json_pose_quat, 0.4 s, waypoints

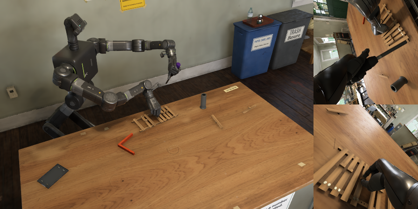R 560 -26 790, -1 0 -100, 75 -67 -1, 0, tips 15 37 124, 16 56 125, 7 44 66, -10 41 59, -22 40 53. L 695 130 1035, 71 -4 -70, 26 94 21, 0, tips 65 -96 79, 21 -30 74, 5 -27 63, -11 -25 60, -29 -45 74. Base. Camera 1017 -1468 2001, -24 77 -59, 96 27 -5
{"right": {"position": [0.560, -0.026, 0.790], "rotation": [0.002, -0.913, -0.409, 0.002], "gripper": 0.000, "thumb": [0.015, 0.037, 0.124], "index": [0.016, 0.056, 0.125], "middle": [0.007, 0.044, 0.066], "ring": [-0.010, 0.041, 0.059], "little": [-0.022, 0.040, 0.053]}, "left": {"position": [0.695, 0.130, 1.035], "rotation": [0.382, 0.160, 0.909, 0.046], "gripper": 0.000, "thumb": [0.065, -0.096, 0.079], "index": [0.021, -0.030, 0.074], "middle": [0.005, -0.027, 0.063], "ring": [-0.011, -0.025, 0.060], "little": [-0.029, -0.045, 0.074]}, "base": [0.000, 0.000, 0.000]}

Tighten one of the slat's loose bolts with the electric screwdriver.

{"right": {"position": [0.559, -0.026, 0.790], "rotation": [0.002, -0.914, -0.406, 0.002], "thumb": [0.016, 0.043, 0.122], "index": [0.017, 0.050, 0.123], "ring": [-0.010, 0.041, 0.060], "little": [-0.021, 0.040, 0.053]}, "left": {"position": [0.694, 0.130, 1.035], "rotation": [0.380, 0.160, 0.910, 0.047], "thumb": [0.064, -0.096, 0.080], "index": [0.021, -0.030, 0.072], "middle": [0.005, -0.029, 0.062], "ring": [-0.011, -0.027, 0.058]}}
